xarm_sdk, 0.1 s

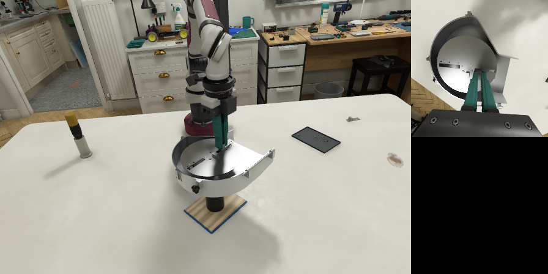R 435 60 219, 0 -1 -100, -67 74 -1, 7. Camera 993 50 613, -83 -4 -56, 1 100 -9
arm.set_servo_cartesian([434.8, 60.3, 219.4, -179.6, -0.4, -138.1])
arm.set_gripper_position(70)

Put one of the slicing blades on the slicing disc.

arm.set_servo_cartesian([434.8, 60.3, 214.1, -179.6, -0.3, -138.1])
arm.set_gripper_position(0)
